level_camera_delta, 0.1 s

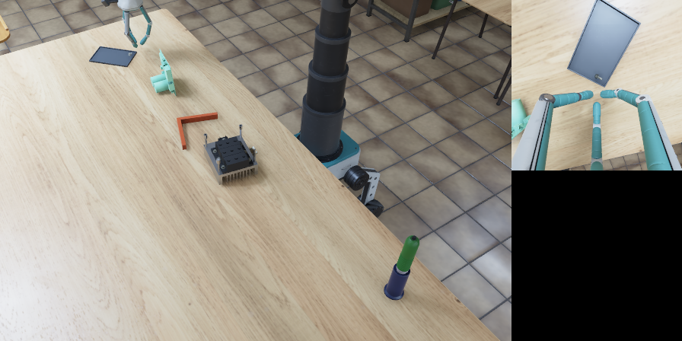R -417 1086 1690, 1 100 0, 27 0 96, 16, tips 0 -14 200, 12 7 199, -12 7 199. Base. Camera 1141, 1 72 69, 100 -1 0

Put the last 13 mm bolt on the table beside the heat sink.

R490508498501501500500t500500500i500500500m500500500 B500500500
